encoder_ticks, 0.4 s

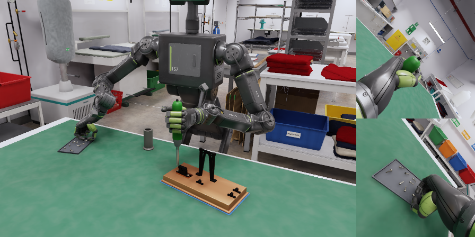R joints 28 48 -48 111 17 -107 109, 423 -331 2, 0 0 -100, 37 -93 0, 3, tips 17 34 107, 18 60 108, 7 44 74, -10 41 66, -21 39 60. L joints 11 31 -26 118 -27 -24 142, 537 122 247, 59 -80 6, -79 -59 -14, 0, tips 35 -63 103, 20 -36 71, 5 -35 70, -9 -30 66, -21 -29 64. Torso joints 390. Base. Camera 1270 567 562, -83 -42 -36, -46 89 1
2363,2590,1505,3311,2240,827,3285,3,17,34,107,18,60,108,7,44,74,-10,41,66,-21,39,60,2172,2406,1754,3387,1744,1778,3668,0,35,-63,103,20,-36,71,5,-35,70,-9,-30,66,-21,-29,64,390,0,0,2048

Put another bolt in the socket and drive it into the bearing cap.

2359,2587,1503,3305,2235,834,3287,0,17,38,107,19,55,108,7,44,74,-10,41,66,-22,40,59,2177,2413,1748,3390,1751,1770,3665,0,34,-66,101,21,-44,56,5,-45,55,-11,-43,54,-20,-39,47,390,0,0,2048
